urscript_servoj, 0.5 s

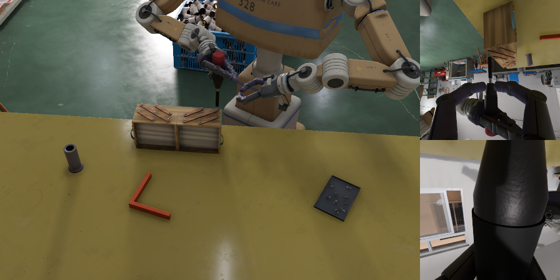R joints 51 25 -84 117 23 -31 -45, 442 63 1068, 64 76 2, -76 64 2, 0, tips 0 24 143, 0 31 158. L joints 55 51 -57 118 -47 6 -24, 377 83 982, 15 -85 -50, 98 17 0, 11, tips 0 14 130, 0 -14 131. Torso joints 497. Base. Camera 1282 576 1781, -60 -39 -70, -56 83 1
servoj([0.8972, 0.4357, -1.4706, 2.0348, 0.4081, -0.5444, -0.7930]) # right
rq_move(255) # right
set_thumb([0.000, 0.024, 0.143]) # right
set_index([0.000, 0.031, 0.158]) # right
servoj([0.9576, 0.8913, -0.9911, 2.0579, -0.8260, 0.0978, -0.4239]) # left
rq_move(232) # left
set_thumb([0.000, 0.014, 0.130]) # left
set_index([0.000, -0.014, 0.131]) # left
set_torso([0.497])
set_base([0.000, 0.000, 0.0000])

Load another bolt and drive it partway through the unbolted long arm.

servoj([0.8930, 0.4405, -1.4729, 2.0336, 0.4055, -0.5411, -0.7910]) # right
set_thumb([0.005, 0.060, 0.105]) # right
set_index([-0.004, -0.031, 0.136]) # right
set_thumb([0.000, 0.014, 0.131]) # left
set_base([0.000, 0.000, -0.0002])
